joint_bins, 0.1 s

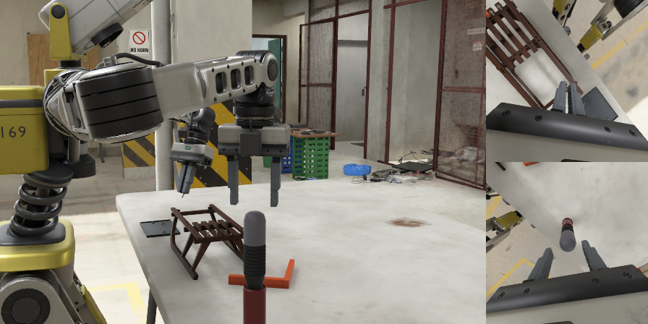R joints 133 86 -122 127 -81 97 -19, 312 -345 249, 0 0 -100, 87 -50 0, 56. L joints 81 64 -91 118 -74 83 -88, 314 204 153, -31 -26 -92, -64 77 0, 6. Torso joints 405. Base. Camera 22 -1134 447, 32 93 -16, 95 -32 0

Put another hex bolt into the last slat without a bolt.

128 128 128 128 128 128 128 130 131 118 128 133 118 126 155 11 128 128 128 128
